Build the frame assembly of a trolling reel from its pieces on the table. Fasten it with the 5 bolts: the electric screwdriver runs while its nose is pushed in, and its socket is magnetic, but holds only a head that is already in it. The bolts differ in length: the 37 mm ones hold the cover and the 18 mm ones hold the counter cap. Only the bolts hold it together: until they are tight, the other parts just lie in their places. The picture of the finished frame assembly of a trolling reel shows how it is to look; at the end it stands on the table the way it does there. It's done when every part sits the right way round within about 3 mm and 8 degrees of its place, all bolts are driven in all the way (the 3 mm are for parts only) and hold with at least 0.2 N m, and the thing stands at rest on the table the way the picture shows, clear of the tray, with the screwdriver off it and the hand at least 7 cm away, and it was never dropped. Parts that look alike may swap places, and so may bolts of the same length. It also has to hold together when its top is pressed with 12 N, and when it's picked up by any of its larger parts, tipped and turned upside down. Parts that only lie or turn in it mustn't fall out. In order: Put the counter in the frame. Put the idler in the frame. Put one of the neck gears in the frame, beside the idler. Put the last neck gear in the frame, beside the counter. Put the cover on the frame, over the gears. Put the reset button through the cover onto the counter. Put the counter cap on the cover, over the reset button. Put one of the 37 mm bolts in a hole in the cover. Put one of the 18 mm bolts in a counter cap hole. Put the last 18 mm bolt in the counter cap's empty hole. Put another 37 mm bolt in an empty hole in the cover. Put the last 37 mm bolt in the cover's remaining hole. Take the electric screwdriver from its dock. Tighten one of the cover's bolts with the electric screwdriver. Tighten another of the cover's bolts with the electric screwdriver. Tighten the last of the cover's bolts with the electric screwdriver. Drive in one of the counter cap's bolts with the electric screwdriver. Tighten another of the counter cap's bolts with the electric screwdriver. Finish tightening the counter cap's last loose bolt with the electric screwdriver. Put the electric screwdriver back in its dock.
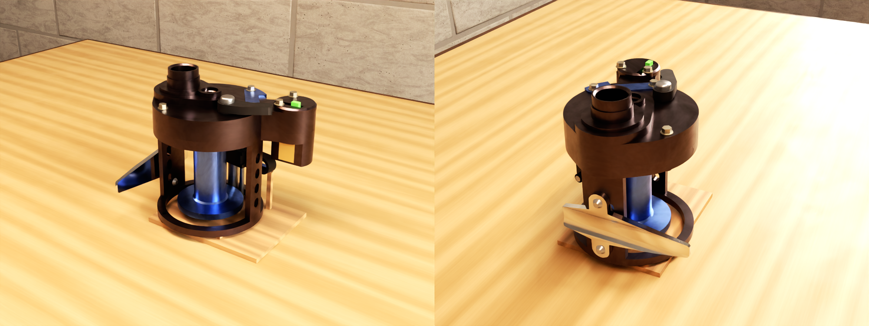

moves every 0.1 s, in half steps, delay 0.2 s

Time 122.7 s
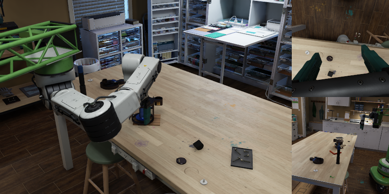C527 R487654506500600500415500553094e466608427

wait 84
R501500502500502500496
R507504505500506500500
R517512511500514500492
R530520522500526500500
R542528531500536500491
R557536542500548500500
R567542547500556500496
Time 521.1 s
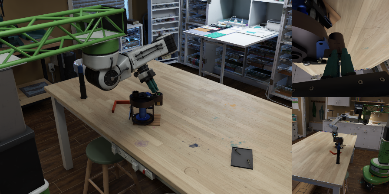C527 R511687639547583469558497581011e521604591

hold
hold
hold
hold
R500498500
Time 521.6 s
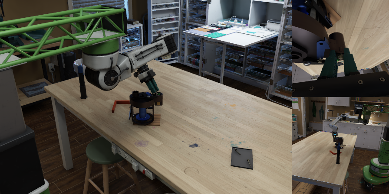C527 R511687639547583470558497581023e521604591

R498492501
R495480503
R491468505
R488458507
R488456507
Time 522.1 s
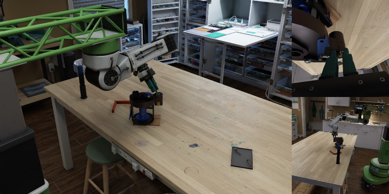C527 R510684639547583469558497581016e521603591

R489466506
hold
R498496501
hold
hold
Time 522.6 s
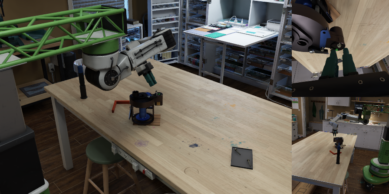C527 R508676641547583470558497581016e519598592

hold
hold
hold
hold
hold
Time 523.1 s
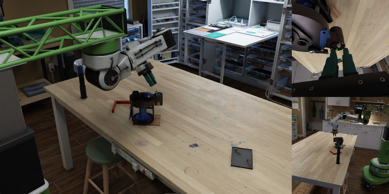C527 R508676641547583469558497581016e519598592

hold
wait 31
R503492496
R505486493502500499500
R515482482504504500500
R527482471505506502504
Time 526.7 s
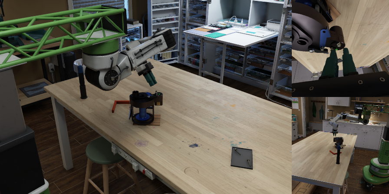C527 R508676640547583470558497581016e519598592

R542482456507510501500
R551484444510512501500
R562490434513514502500
R568498428514514501500
R570502425514516501500
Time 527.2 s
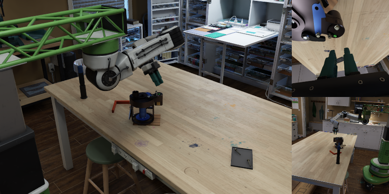C527 R518671630544585472564492576020e528593581

R572504424513516502500
R571508422513516502500
R569514423514516504503
R569520426514516504500
R570528427513516502500
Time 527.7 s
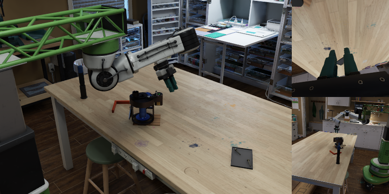C527 R536673610539589477574484565020e540588555

R568534428511516503500
R568536428511516503503
R568536428511516503496e511528407
R566538429513516502500
R565540428512518505500
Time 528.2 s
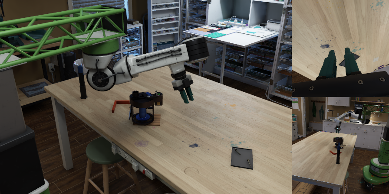C527 R554681591534592482583480552023e546591530

R567542427511516503506
R568540428511516503500
R566538429511516503500
R566538429512516505500
R565538428512516505500
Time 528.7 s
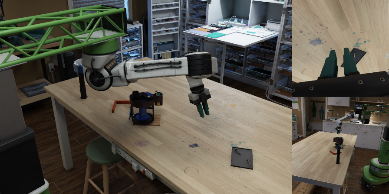C527 R572692573528595487591479536019e546599509

R566540425509518504500
R566540425509518504504
R567540427509516504500
R565538428509516504500
R564538430509516504500
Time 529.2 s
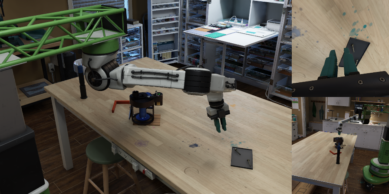C527 R589702554522597492596480520019e543608493

R564536430509518504497
R561538432509516504500
R556540437509514504500
R548538446506512503507
R539532458504510503500
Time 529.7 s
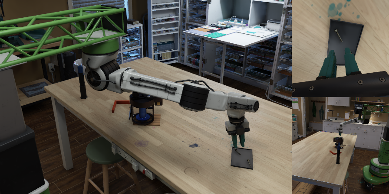C527 R606712536516599497599484504023e540620487

R526524472504508503500
R515516482
R507508492
hold
hold
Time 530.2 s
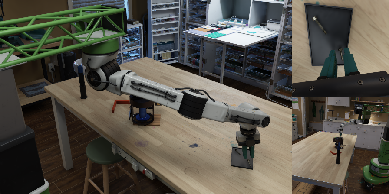C527 R613719527513599500599487497020e539629489

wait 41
R500500500500500500503
R500504500
R500512500500502500500
R503518501500502500497
R503522501
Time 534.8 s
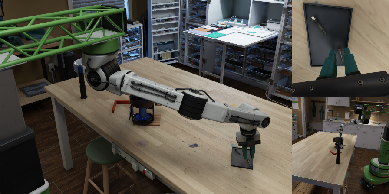C527 R613720527514599499599486497023e539630489

R503514501
hold
R500500500
hold
hold
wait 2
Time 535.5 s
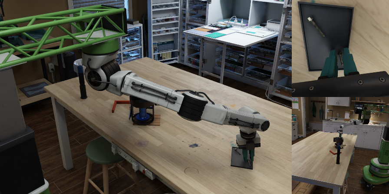C527 R614724527514599499599486496018e539632491

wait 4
R500500500
R500502500
R501502502
R501502502
R500502500
R499504498
R499504498
R500504500
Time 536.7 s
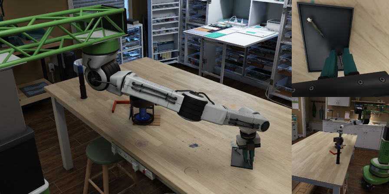C527 R614724527514599499599486496018e539633492

R500502500
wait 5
R500500500500500500496
hold
hold
hold
R500500500500500500496
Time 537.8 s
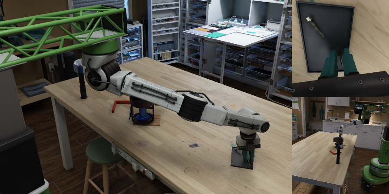C527 R614725527513599499599486496018e539633492

hold
R500500500500500500497
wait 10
R500496500
R500490500500498500500
R498482501498492501500
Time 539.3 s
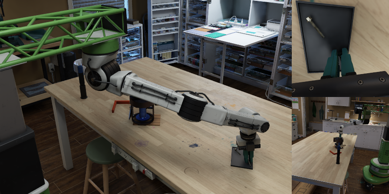C527 R614725527513599499599487496011e539633492

R494482501497484504500
R488486502498468508500
R483492502498456513500
R480496502497448515500
R481502503498450513500
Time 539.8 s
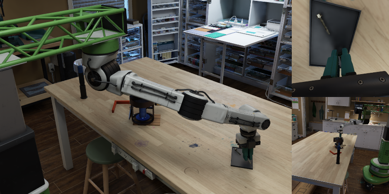C527 R612722528510600500599491513011e540631491

R486508503499460510500
R492514502499472507500
R496516500500486504500
R497512499
R499506498
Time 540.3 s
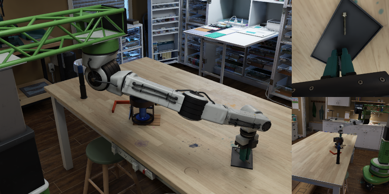C527 R609724528500600500588500547011e540633494

hold
hold
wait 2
R500498500500498500507
hold
hold
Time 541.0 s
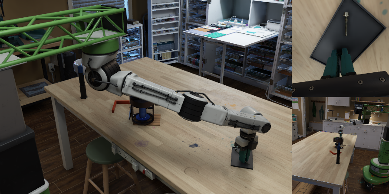C527 R609725528500600500588500547011e540634494

hold
hold
hold
R498500501
hold
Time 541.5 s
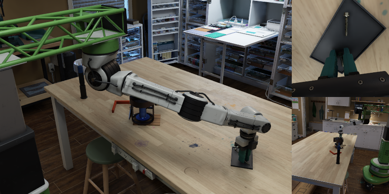C527 R609725528500600500588500548018e540634494

R500500500
hold
hold
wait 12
R500498500497504499500
R500498500496510497500
